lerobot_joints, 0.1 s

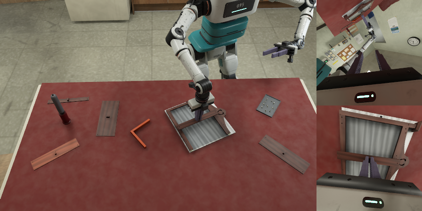R joints 97 49 -119 60 -73 72 4, 555 -446 65, 0 0 -100, -5 100 0, 7. L joints 56 63 -87 107 15 45 26, 417 65 231, 14 -98 16, 91 19 37, 48. Torso joints 326. Base. Camera 1234 -940 1235, -57 22 -79, 38 92 -2
{"right_j1.pos": 97.3, "right_j2.pos": 48.7, "right_j3.pos": -119.1, "right_j4.pos": 59.6, "right_j5.pos": -73.4, "right_j6.pos": 72.5, "right_j7.pos": 4.4, "right_grip.pos": 5, "left_j1.pos": 56.1, "left_j2.pos": 63.5, "left_j3.pos": -86.6, "left_j4.pos": 107.2, "left_j5.pos": 15.0, "left_j6.pos": 45.0, "left_j7.pos": 25.9, "left_grip.pos": 37, "t1.pos": 326.2, "forward.pos": 0.0, "left.pos": 0.0, "turn_left.pos": 0.0}

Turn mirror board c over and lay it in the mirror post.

{"right_j1.pos": 96.0, "right_j2.pos": 48.2, "right_j3.pos": -119.1, "right_j4.pos": 59.1, "right_j5.pos": -73.4, "right_j6.pos": 71.3, "right_j7.pos": 4.8, "right_grip.pos": 0, "left_j1.pos": 56.1, "left_j2.pos": 63.5, "left_j3.pos": -86.6, "left_j4.pos": 107.3, "left_j5.pos": 15.0, "left_j6.pos": 45.0, "left_j7.pos": 25.9, "left_grip.pos": 37, "t1.pos": 326.2, "forward.pos": 0.0, "left.pos": -0.1, "turn_left.pos": 0.0}
